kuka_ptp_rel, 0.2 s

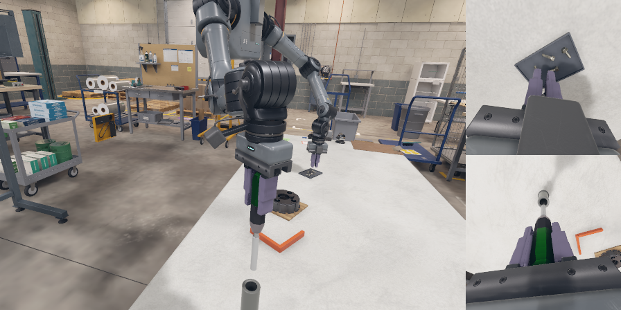R joints 24 24 50 72 -15 -106 -100, 397 -687 311, 0 0 -100, -86 51 0, 28. L joints 53 36 -107 76 -45 -19 61, 387 251 54, 0 0 -100, -91 -41 1, 9. Torso joints 637. Base. Camera 525 -1080 549, -40 85 -34, 90 43 4

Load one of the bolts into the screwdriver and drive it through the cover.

R: PTP_REL {A1 0.00, A2 0.00, A3 -0.02, A4 -0.07, A5 0.01, A6 0.07, A7 0.01}
R: GRIP(0.3)
L: PTP_REL {A1 -1.14, A2 -0.05, A3 1.98, A4 -1.32, A5 -0.49, A6 -0.09, A7 6.33}
L: GRIP(9.6)
